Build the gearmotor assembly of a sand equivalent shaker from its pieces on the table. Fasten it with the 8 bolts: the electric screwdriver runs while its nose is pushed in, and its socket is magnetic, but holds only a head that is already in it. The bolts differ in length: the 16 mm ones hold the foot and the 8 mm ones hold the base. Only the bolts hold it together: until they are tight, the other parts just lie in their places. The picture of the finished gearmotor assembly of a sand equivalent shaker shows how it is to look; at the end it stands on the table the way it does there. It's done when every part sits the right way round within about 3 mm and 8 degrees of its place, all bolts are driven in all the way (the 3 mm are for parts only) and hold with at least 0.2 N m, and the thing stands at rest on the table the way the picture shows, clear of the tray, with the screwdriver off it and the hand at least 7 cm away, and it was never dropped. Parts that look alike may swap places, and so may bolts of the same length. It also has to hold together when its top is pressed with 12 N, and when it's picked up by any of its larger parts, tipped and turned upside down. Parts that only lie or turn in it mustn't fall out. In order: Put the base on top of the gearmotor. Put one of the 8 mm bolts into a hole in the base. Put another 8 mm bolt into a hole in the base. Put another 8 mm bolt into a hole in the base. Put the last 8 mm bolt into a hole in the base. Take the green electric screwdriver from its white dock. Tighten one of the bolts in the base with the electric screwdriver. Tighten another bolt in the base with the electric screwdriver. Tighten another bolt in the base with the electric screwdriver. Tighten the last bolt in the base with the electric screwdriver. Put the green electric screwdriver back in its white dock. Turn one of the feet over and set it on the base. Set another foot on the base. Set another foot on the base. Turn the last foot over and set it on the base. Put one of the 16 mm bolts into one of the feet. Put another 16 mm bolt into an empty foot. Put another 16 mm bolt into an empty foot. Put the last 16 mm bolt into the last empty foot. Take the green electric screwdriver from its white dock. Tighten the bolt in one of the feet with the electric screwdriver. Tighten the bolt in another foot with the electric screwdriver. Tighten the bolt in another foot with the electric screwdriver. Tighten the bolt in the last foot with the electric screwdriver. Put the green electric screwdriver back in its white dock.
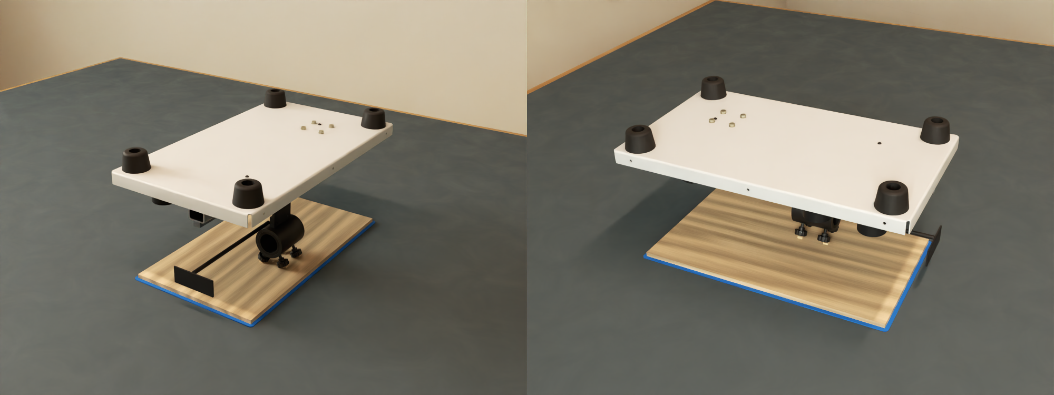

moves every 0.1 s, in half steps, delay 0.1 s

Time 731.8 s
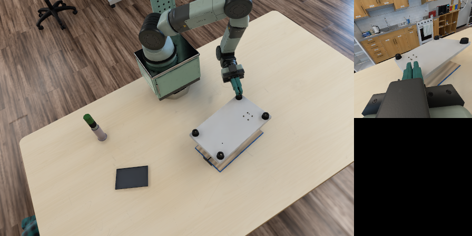C556 R538728427517513402401505484006e536641466

hold
hold
hold
hold
hold
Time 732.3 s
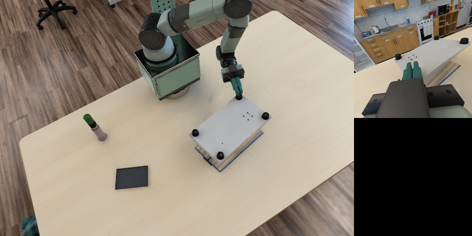C556 R538728427517513402401505484006e535641466

hold
hold
hold
R500502500
hold
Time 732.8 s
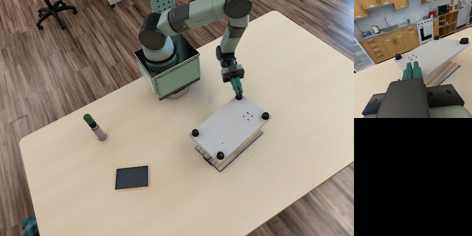C556 R538728427517513402401505484006e535641466

R500502500
hold
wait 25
R500500500500500500514
R500500500500500500504
hold
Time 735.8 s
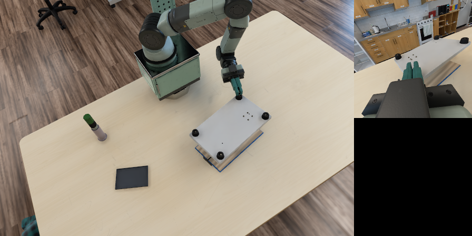C556 R538728427517513402401505484010e536641466

hold
hold
hold
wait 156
R500496500
R500484500
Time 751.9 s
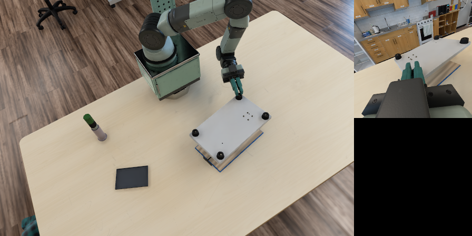C556 R538728427517513402401505484010e536641466

R500468498
R500452498
R498440494
R495428484502502500500
R489424470506504500500
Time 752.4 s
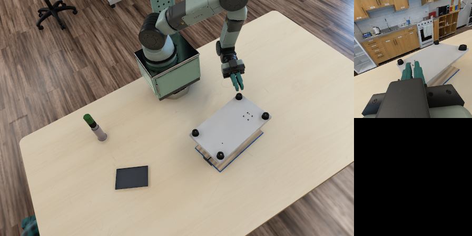C556 R538718426517514402401505484010e531631466

R472436449512506500500
R457454434520508499504
R449468428528512499500
R441474424532514499508
R433482425532512499500
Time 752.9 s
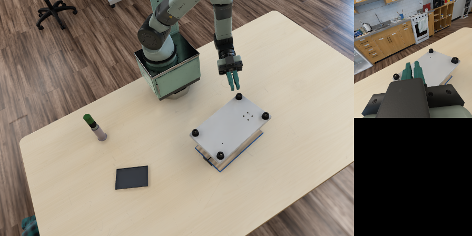C556 R529703412510528405401508492011e508607458

R427486425532510497504
R421488429530508495500
R419490433528506495504
R430494447524504497500
R461496472
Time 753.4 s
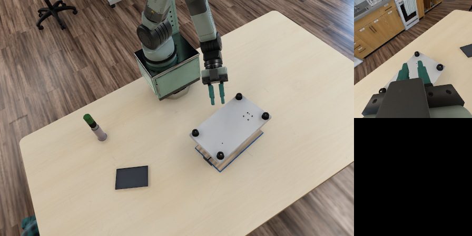C556 R509699392503554416401511503026e480592455

hold
hold
hold
hold
hold
R500500500
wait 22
R500500500502500500526
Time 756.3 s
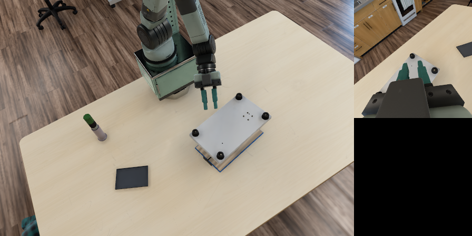C556 R504699389503558419401512504026e475590456

R498500498
hold
R500500500
hold
hold
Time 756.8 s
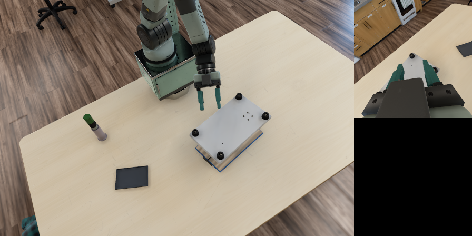C556 R504699389503559419401512505052e475590456

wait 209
R504500496
R511500486
R509498470
R494496448
R469496433504500500500
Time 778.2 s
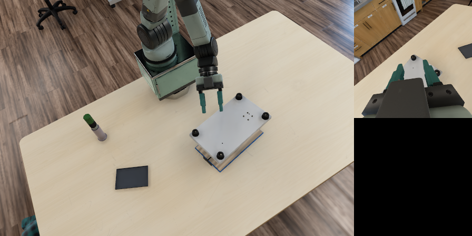C556 R505698382503559419401512505052e475591454

R445498428510498502500
R427500435516496501500
R412498441518496501500
R406494454518498501500
R401490466518498503500
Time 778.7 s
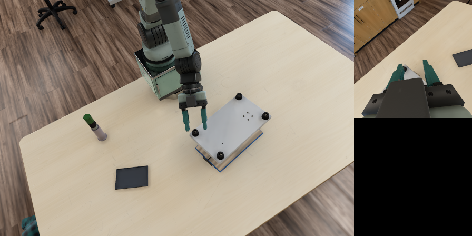C556 R488698366504568427401510504052e467590450

R391492474518496503500
R389494480518496501500
R393496486518498501500
R392498494518498503500
R390498500518498503500
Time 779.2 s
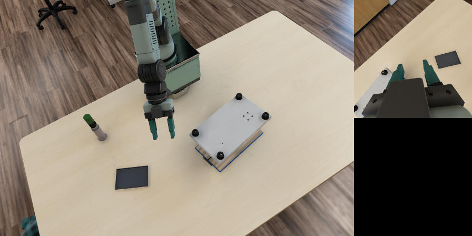C556 R459696360505580440400507502052e453589450

R388496506520498503500e452502500
R390496512520496501500
R393500518518496501500
R393502526518498503500
R399504534518498503500
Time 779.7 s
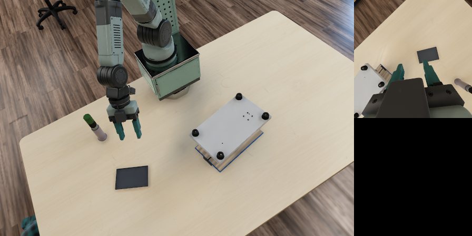C556 R429696363505590456400505500052e439590450

R402506542518498503500
R406508548518498503500
R406510552518498503500
R404512556520498503500
R406514560520496503500
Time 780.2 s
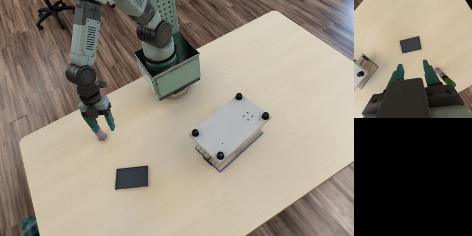C556 R402698376503596472400503498052e431591450

R414514563518496501500
R421518567518498501500
R423522575520498503500
R425532579518498503500
R429544583518498503500
